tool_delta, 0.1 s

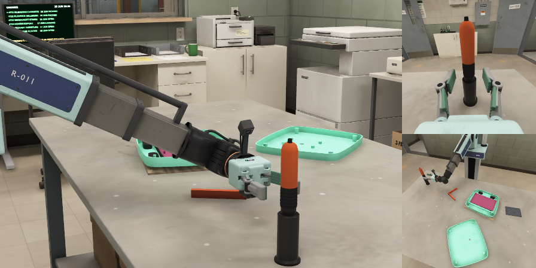R 136 348 1012, 40 0 -92, -92 0 -40, 58. Base. Camera 473, 0 23 97, 100 1 0

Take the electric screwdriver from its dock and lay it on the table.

R501501523500500500500 B500500500
